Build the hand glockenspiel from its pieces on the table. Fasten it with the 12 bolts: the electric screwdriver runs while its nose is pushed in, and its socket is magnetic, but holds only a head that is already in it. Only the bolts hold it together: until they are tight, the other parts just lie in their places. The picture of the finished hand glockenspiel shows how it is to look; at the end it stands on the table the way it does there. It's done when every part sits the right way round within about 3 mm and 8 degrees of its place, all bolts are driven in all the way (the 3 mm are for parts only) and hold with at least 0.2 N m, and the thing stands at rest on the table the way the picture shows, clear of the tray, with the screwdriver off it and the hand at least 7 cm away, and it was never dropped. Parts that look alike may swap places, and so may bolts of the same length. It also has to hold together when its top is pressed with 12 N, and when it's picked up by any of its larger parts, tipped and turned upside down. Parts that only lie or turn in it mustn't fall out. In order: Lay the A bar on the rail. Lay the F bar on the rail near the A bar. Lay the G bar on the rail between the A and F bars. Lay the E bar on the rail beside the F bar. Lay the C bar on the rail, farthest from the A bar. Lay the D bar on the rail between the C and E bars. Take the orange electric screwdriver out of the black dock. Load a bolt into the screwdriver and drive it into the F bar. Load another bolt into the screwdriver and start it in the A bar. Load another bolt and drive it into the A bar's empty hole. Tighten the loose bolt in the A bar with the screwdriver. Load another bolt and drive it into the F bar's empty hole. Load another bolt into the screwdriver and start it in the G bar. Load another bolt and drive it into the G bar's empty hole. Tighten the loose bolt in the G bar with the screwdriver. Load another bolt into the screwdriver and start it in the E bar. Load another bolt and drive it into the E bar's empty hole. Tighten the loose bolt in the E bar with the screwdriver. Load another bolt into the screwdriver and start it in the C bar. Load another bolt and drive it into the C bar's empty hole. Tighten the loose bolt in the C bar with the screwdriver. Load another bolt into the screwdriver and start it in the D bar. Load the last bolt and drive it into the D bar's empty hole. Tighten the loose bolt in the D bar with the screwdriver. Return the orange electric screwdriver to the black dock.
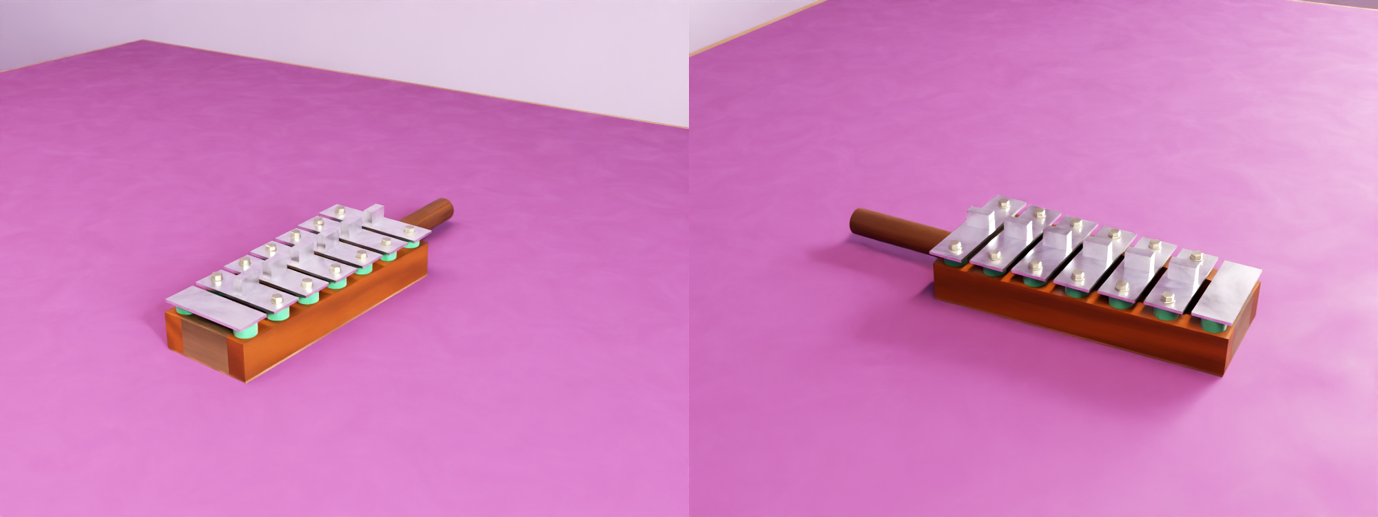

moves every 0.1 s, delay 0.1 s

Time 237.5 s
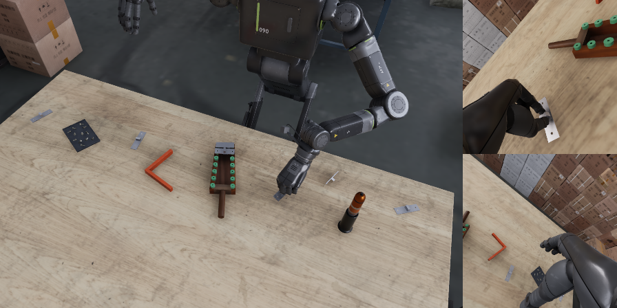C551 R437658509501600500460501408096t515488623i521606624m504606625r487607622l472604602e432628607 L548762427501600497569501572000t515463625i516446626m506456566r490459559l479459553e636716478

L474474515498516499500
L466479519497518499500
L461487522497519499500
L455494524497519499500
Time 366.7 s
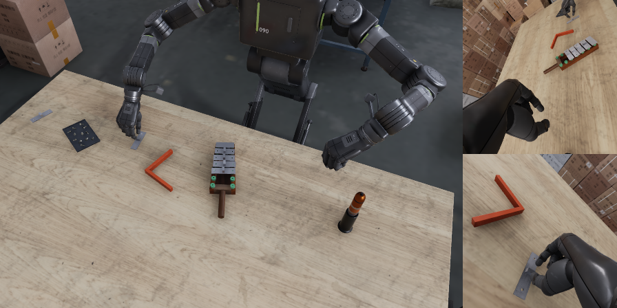C551 R413767491501600500474500404008t515531624i516563625m506544574r491540565l479539559e430711591 L578714415500600500599500512006t515469624i516437626m507457574r490459566l478461559e651687470

hold
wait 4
R501501501
R501503500
R501507500
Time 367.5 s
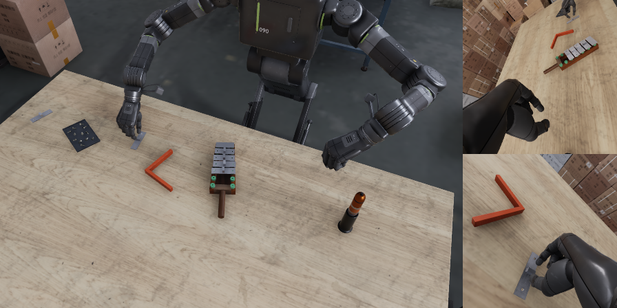C551 R413767491501600500474500404009t515530624i515563625m506544574r490540566l479539560e431711591 L578714415500600500599500512006t515469624i516437626m507457574r490459566l478461559e651687470

R500509500
R500510501
R500508500
R500505500
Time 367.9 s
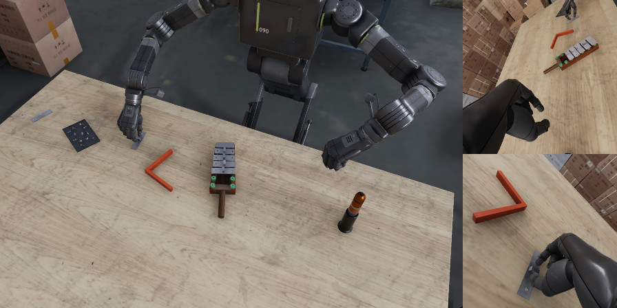C551 R413771491501600500474500404009t515530624i515563625m506544574r490540566l479539560e432713591 L578714415500600500599500512006t515469624i516437626m507457574r490459566l478461559e651687470

R500502500
hold
Rt500501500i500499500
Rt499505500i500495500
hold
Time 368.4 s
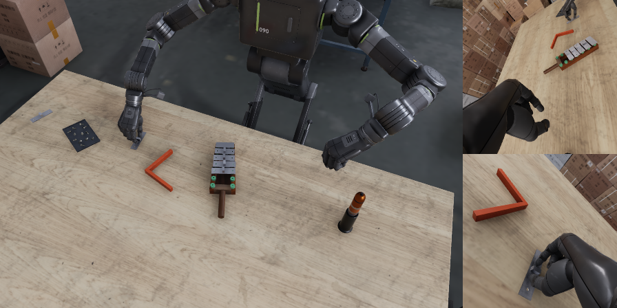C551 R413772491501600500474500404007t515531624i515562626m506544574r490540566l479539560e432713591 L578714415500600500599500512006t515469624i516437626m507457574r490459566l478461559e651687470

Rt500505500i501494500
Rt500504500i501494500
Rt501504500i501494500
Rt500505500i500494500
